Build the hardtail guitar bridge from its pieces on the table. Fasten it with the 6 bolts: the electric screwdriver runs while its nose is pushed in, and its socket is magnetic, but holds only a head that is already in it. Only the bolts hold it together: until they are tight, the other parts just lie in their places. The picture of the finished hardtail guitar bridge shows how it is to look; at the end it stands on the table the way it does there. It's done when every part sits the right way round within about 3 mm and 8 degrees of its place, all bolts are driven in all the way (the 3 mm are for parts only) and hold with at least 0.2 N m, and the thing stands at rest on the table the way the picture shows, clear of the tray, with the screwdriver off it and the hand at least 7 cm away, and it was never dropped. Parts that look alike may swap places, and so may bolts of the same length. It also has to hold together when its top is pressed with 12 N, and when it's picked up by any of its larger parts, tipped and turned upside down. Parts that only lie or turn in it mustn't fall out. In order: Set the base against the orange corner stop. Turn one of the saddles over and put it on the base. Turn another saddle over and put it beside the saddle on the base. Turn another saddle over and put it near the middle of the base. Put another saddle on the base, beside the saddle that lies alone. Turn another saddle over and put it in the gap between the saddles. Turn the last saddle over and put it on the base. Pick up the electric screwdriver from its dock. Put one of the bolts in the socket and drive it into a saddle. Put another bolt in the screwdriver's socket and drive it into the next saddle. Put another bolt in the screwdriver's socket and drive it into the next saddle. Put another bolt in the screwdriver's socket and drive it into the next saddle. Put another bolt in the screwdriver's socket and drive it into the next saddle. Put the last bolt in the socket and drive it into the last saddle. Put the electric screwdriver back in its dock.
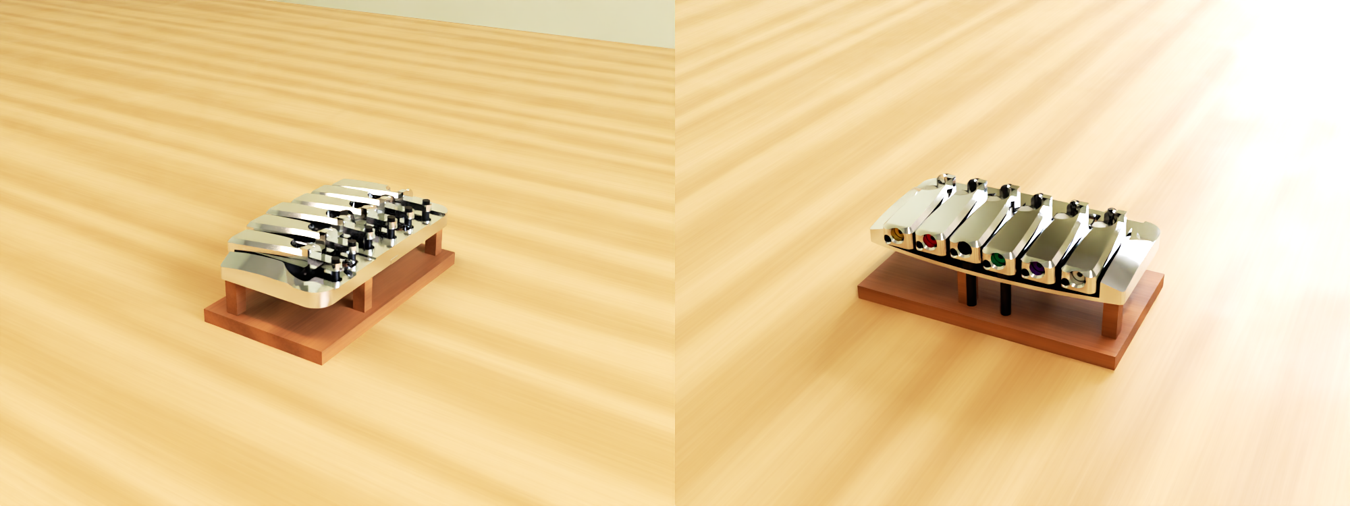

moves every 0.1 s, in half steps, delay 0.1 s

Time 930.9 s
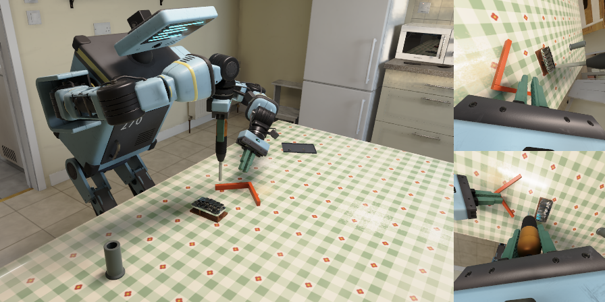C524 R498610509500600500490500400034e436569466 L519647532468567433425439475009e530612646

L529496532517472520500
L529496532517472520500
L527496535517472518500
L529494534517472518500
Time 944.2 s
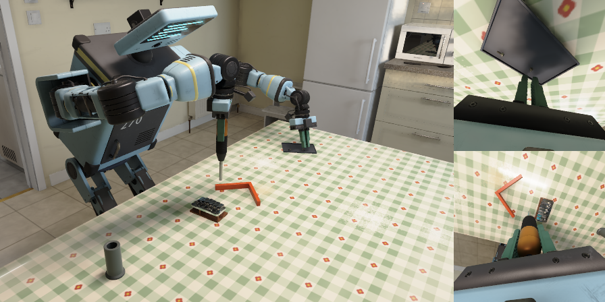C524 R498610509500600500490500400034e436569466 L590664619516593466591499541009e517597677

L500506500
L498508500
L498510500
L498508498
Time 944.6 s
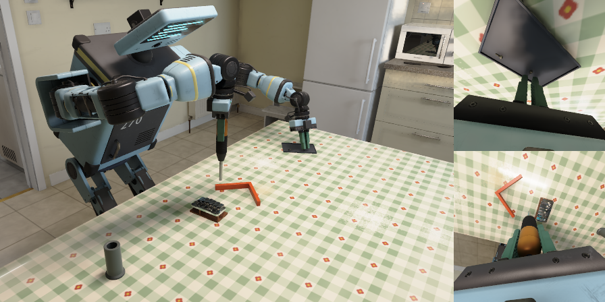C524 R498610509500600500490500400034e436569466 L590666619516593466591499541009e517597677

L500504498
L500502500
L500504502
L500506502
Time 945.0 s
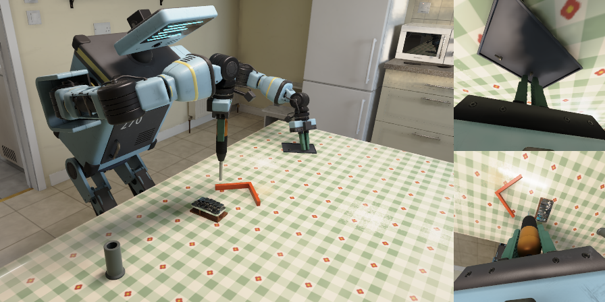C524 R498610509500600500490500400034e436569466 L590667619516593466591499541009e518598677

L500506500
L500504500
L500504500
L500504500
L500500500
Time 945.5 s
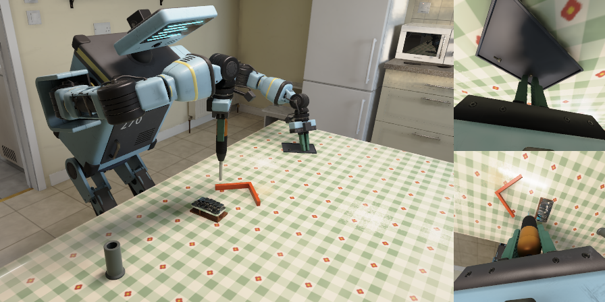C524 R498610509500600500490500400034e436569466 L590667619516593466591499541009e518598677

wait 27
L500500500500500500491
hold
hold
hold
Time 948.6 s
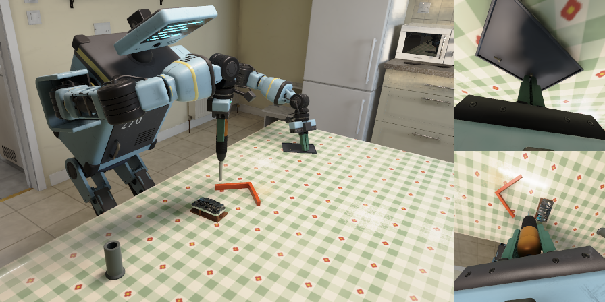C524 R498610509500600500490500400034e436569466 L590667619516593466591499541002e518598677

hold
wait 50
L500494500
L500484502
L495468495500502500500
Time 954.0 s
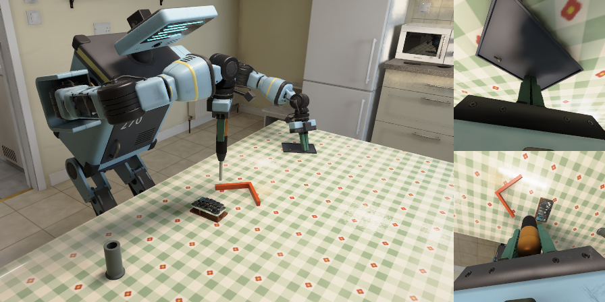C524 R498610509500600500490500400034e436569466 L590666619516593466591499541002e517598677

L487450482500504500500
L475446467500512498500
L461458455501526494500
L455476454501534492500
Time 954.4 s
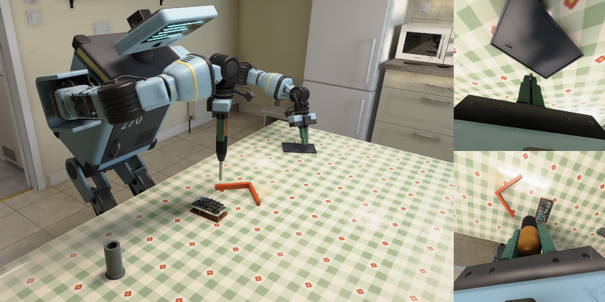C524 R498610509500600500490500400034e436569466 L585656613515592465595497531002e517595678

L460484459499536492500
L465490465499538492500
L469494468499538492500
L473494469499536492500
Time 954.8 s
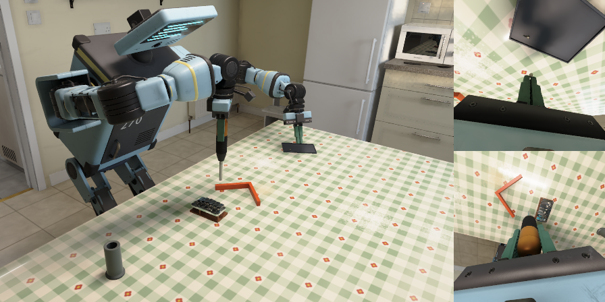C524 R498610509500600500490500400034e436569466 L578653605511592462599491507002e517595679

L476494471499536492500
L475492469499536490500
L473492469497536490500
L471492470497536490500
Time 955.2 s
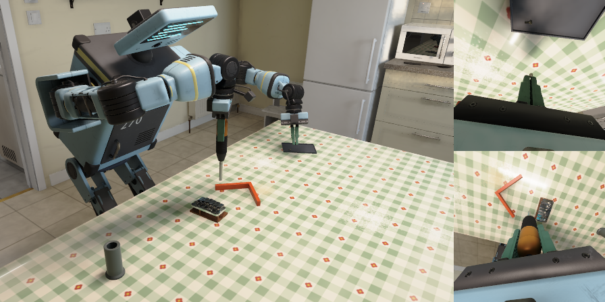C524 R498610509500600500490500400034e436569466 L573652599506591458597484481002e517596677

L471494470496536488500
L474494471496536488500
L474494471496536488500
L476492471496536488500
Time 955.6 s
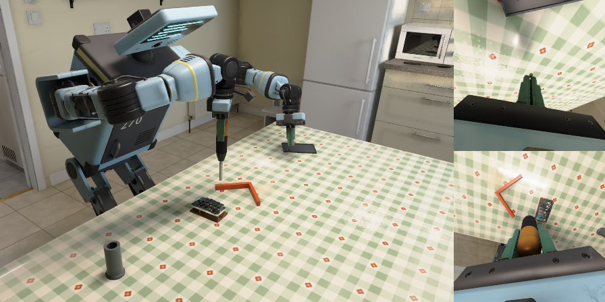C524 R498610509500600500490500400034e436569466 L567650591501589455584475453002e518596676

L474492471494534489500
L474494471494534489500
L474496471494536489500e507498491
L476494471494536489500
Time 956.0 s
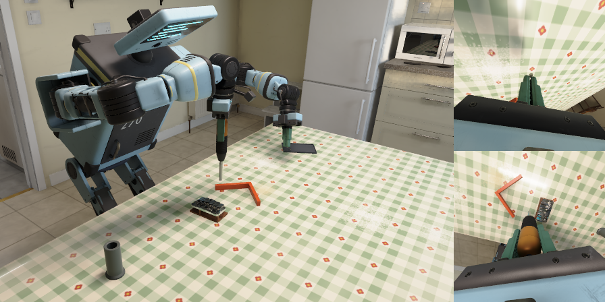C524 R498610509500600500490500400034e436569466 L562649586497588452569467436002e519597675

L474492471494534487500
L472496472492534487500
L471496470492534487500
L473496469492534487500
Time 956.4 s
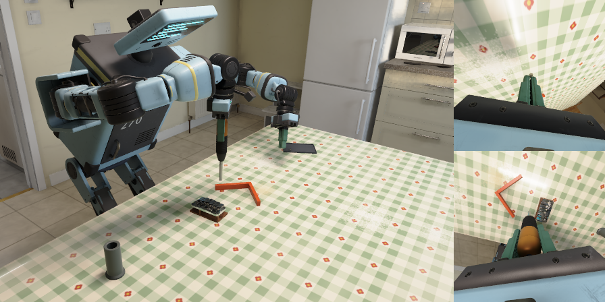C524 R498610509500600500490500400034e436569466 L555648578492586449544457421002e521598673

L473496469492534485500
L474496471492534485500
L476496471492532485500
L476498471490532487500
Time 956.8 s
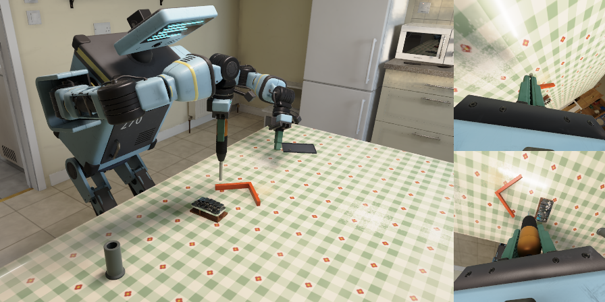C524 R498610509500600500490500400034e436569466 L550647572488584447517449416002e522599670

L474500471490534485500
L474500471490534485500
L473500469490532485500
L473500469490532485500
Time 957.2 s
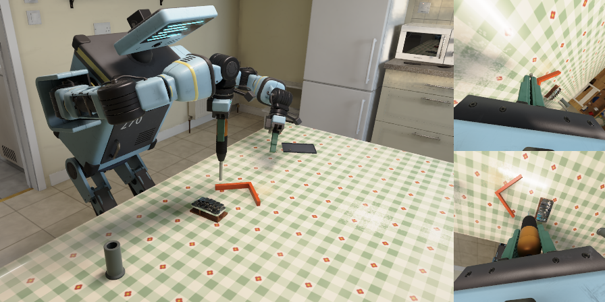C524 R498610509500600500490500400034e436569466 L545647566484581444493443418002e524602667

L473500469488532484500
L473502469488532484500
L474504471488532484500e508504485
L476504471488530484500
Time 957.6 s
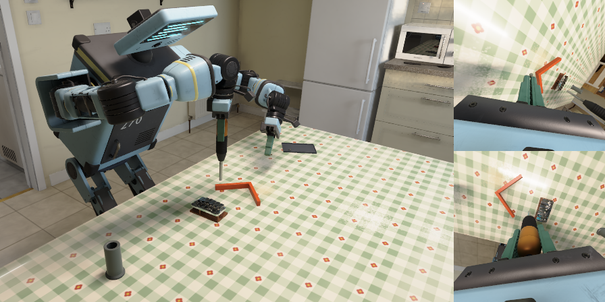C524 R498610509500600500490500400034e436569466 L539648558479579442464438430002e525604663

L476504471488530484500
L474504471488530484500
L474506471488530484500
L474508471486530484500
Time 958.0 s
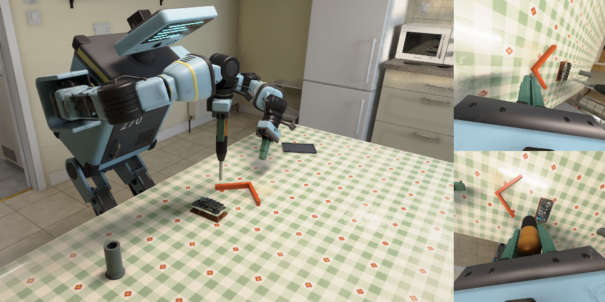C524 R498610509500600500490500400034e436569466 L534648553476576440444439444002e526606660

L474508471486530484500
L474506471485530482500
L474506471485530482500
L474508473483530482500
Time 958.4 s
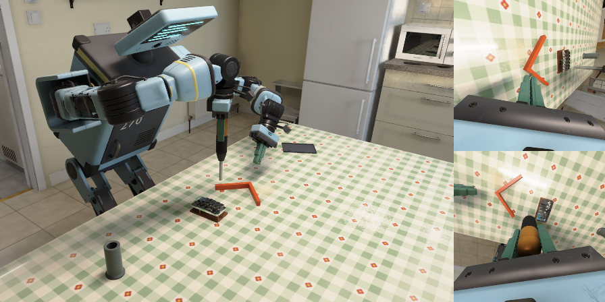C524 R498610509500600500490500400034e436569466 L528650546472573438426442466002e527610655

L474506473483528482500
L474504473483528482500
L472506472483528482500
L474508471483528482500
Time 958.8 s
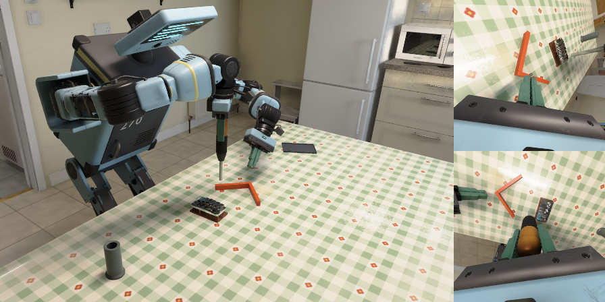C524 R498610509500600500490500400034e436569466 L522652539467569436412452493002e528613651

L474506471483528482500
L476504473483526480500
L474504473481526480500
L474506471481528480500
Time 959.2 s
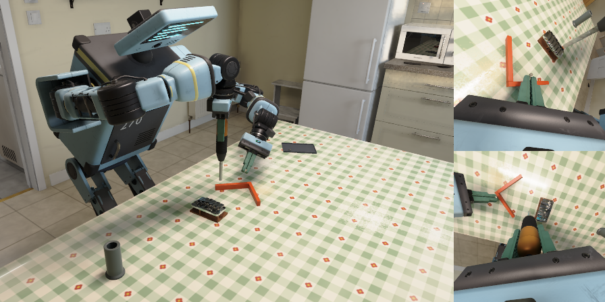C524 R498610509500600500490500400034e436569466 L517653534464567434408464514002e528617646

L476508471481526480500
L473508469481526482500
L471510468481526480500
L466508460481524480500e499514464
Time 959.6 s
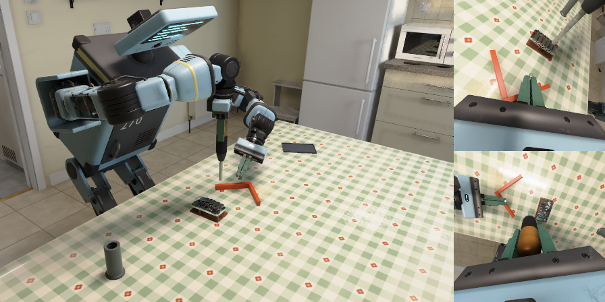C524 R498610509500600500490500400034e436569466 L511655526460562433410484539002e527622640

L457508452481524480500
L454502446484520484500
L454498444488512490500
L463492453493506495500
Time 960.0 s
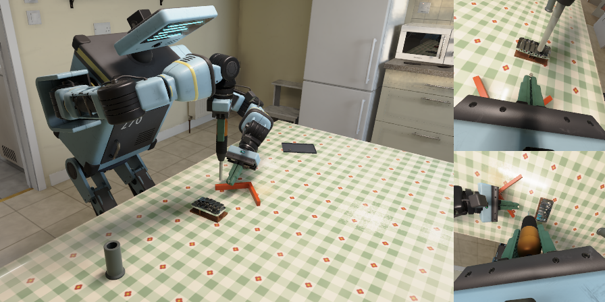C524 R498610509500600500490500400034e436569466 L502656517457560432415498553002e527625630

L477488469
L490490485
L495496495
hold
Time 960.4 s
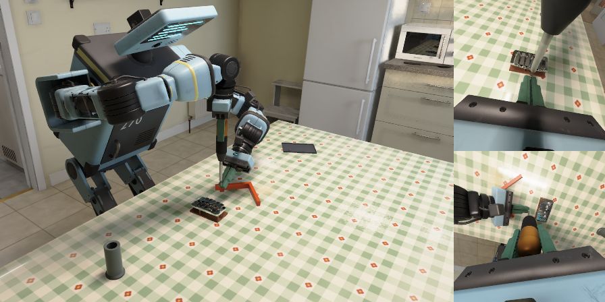C524 R498610509500600500490500400034e436569466 L498654510457559432416500554002e527625625

hold
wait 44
L500498500
L500496500
L500492500
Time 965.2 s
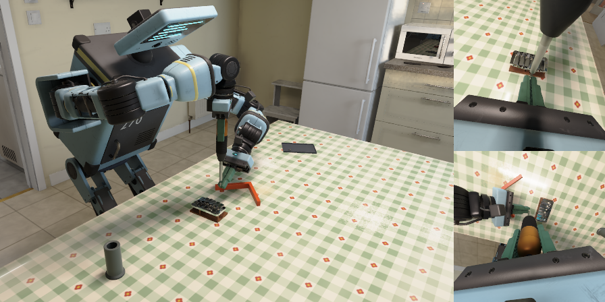C524 R498610509500600500490500400034e436569466 L498653510457559432416500554002e527625625

L500490500
L500492500
L500494500
L500496500
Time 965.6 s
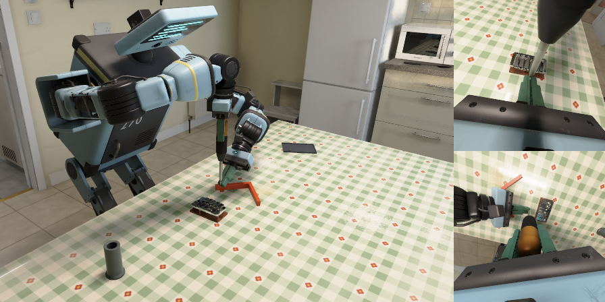C524 R498610509500600500490500400034e436569466 L498652510457559432416500554002e527625625

L500496500
L500496500
L500496500
L500496500
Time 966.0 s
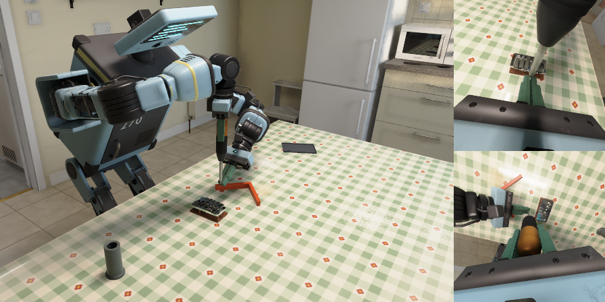C524 R498610509500600500490500400034e436569466 L498651510457559432416500554002e527624625

L500496500
L500496500
L500498500
hold
hold
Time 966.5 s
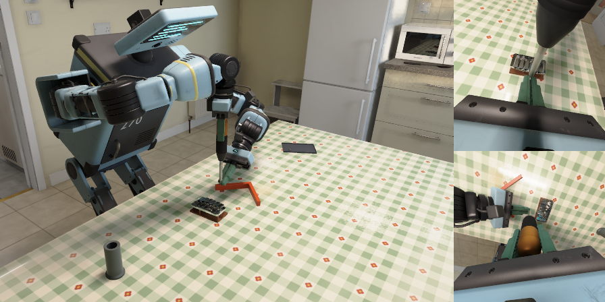C524 R498610509500600500490500400034e436569466 L498651510457559432416500554002e528624625

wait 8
R500498502
R502498500
hold
R502500502
R501500504
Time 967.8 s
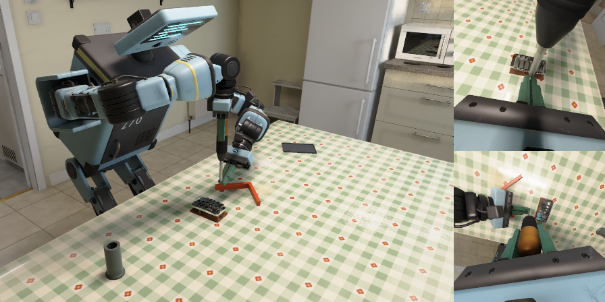C524 R498609509499600500490500400034e436569466 L498650510457559432416500554002e528624625

hold
R498498502
R496498501
hold
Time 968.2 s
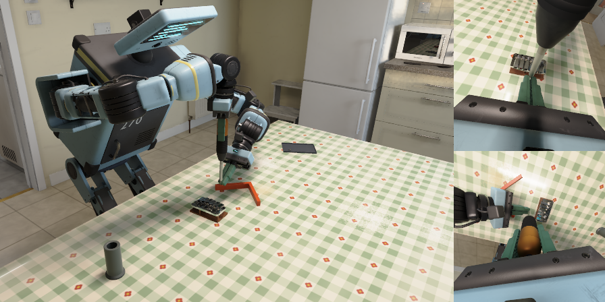C524 R498610510500600499490499400034e436569466 L498650510457559432416500554002e528624625

R498500498
L500500500
R500498498
R502498500500506500500
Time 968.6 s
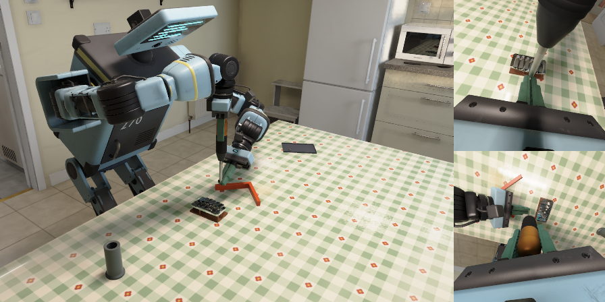C524 R497610509500600500490500400034e436569465 L498651510457559432416500554002e528624625

R502500502500520500500
R503500504500534500500
R500498502500538500500
R498498502500538500500
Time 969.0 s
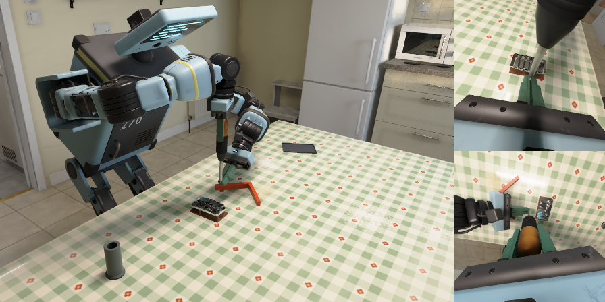C524 R498610510499600500473500404034e436568466 L498651510457559432416500554002e528624625

R498498500502538500500
R498498500502538500500
R498498500502538500500
R500498500500538500500
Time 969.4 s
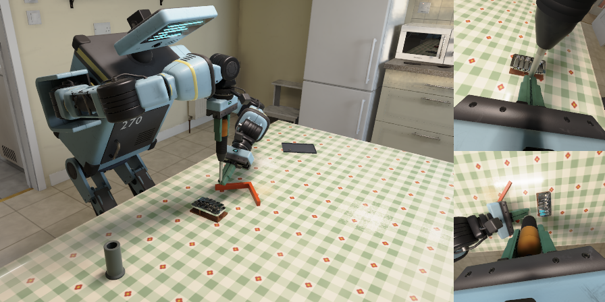C524 R497610510500600500444500417034e435568466 L498650510456559432416500554001e528624625

R500498500500538500500
R502500500500538500500
R502500500500538500500
R500500500500538500500
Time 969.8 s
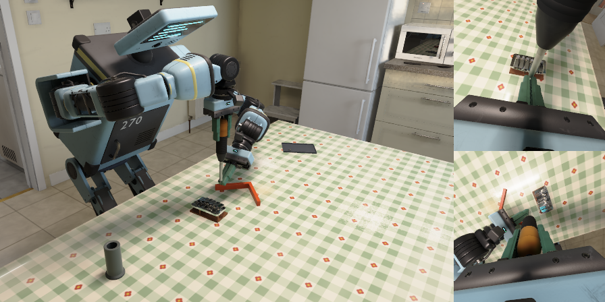C524 R498610509500600500422500437034e435567466 L498651510457559432416500554002e527624625

R500500502500538500500
R500500502500538500500
R500500502500538500500
R500500500502532500500
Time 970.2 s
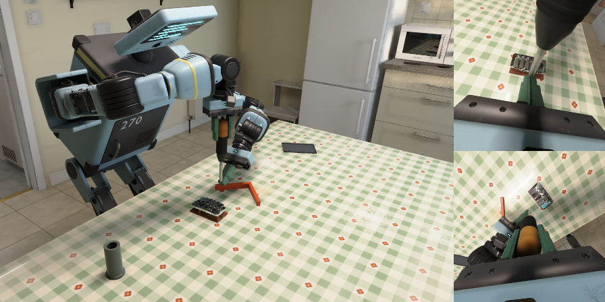C524 R498610510500600500409500458034e435566466 L498651510457559432416500554002e527624625

R500500500502518500500
hold
hold
hold
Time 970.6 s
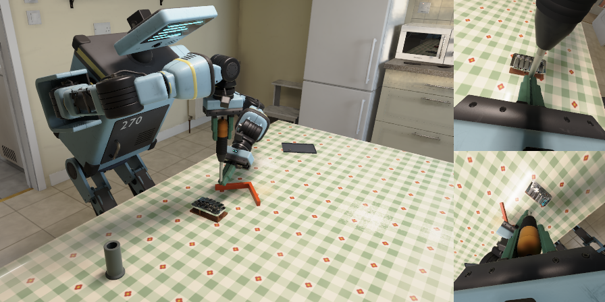C524 R498610510500600500405500469034e435566466 L498651510457559432416500554002e528624625

Re514552496
hold
R500502500
R498496500
